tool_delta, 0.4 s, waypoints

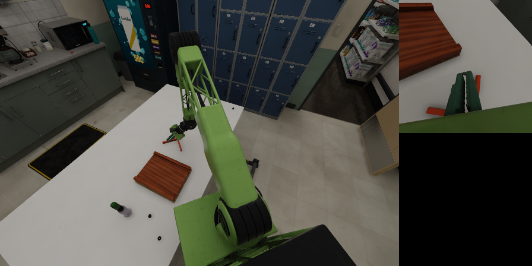R -241 864 646, -72 66 -21, -60 -44 67, 6. Base. Head -19 50. Camera 964, 0 77 64, 100 0 0

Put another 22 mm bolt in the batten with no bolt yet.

R557471555506488561494 B500500500 E501500
